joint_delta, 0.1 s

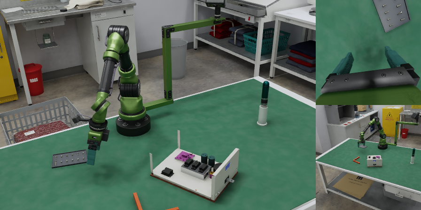R joints 35 17 -7 117 -30 50 -101, 251 -279 95, -10 -22 -97, -86 51 -3, 94. Camera 1417 -569 905, -79 40 -46, 47 88 -4

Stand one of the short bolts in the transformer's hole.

R547476478549483440436500
